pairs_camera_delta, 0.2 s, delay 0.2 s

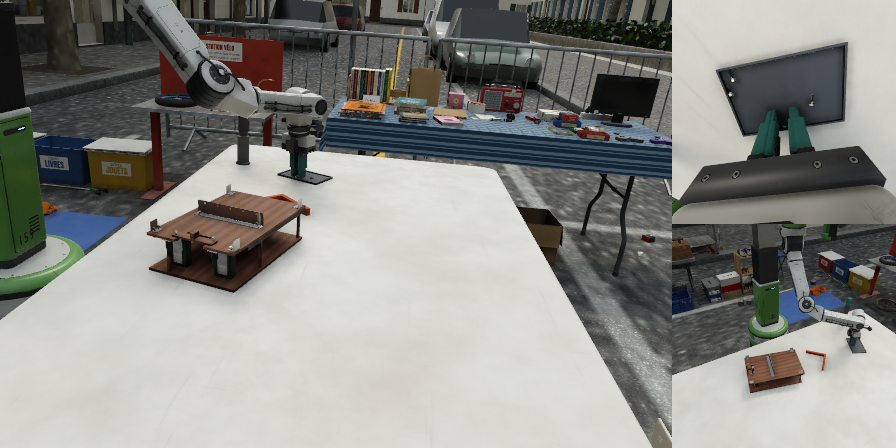R -118 -160 1731, -4 91 40, 84 25 -47, 17. Base. Camera 1266, 7 -93 -36

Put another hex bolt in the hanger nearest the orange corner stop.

position x=+0 y=+3 z=+1 | base forward=+0 left=+0 turn_left=+0.0
